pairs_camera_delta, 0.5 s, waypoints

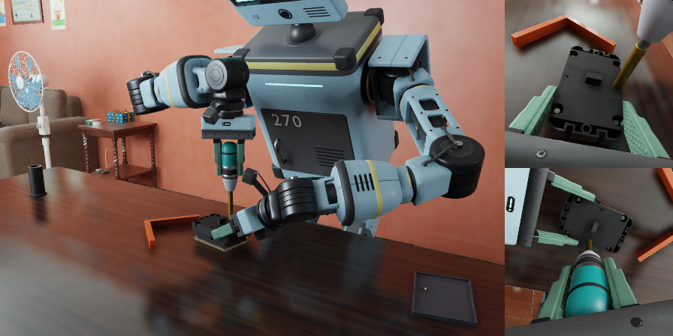R -50 4 1022, 1 96 26, -99 -3 15, 35. L -46 132 1009, -63 34 70, 68 -19 71, 74. Base. Camera 414, -1 -97 -25

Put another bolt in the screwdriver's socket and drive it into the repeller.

R: position x=+0 y=+5 z=+1 rotation rx=+0.1 ry=+0.0 rz=+0.3 grip=-35 | L: position x=+0 y=+0 z=+0 rotation rx=-0.6 ry=+0.4 rz=-0.2 grip=-10 | base forward=+0 left=+0 turn_left=+0.0
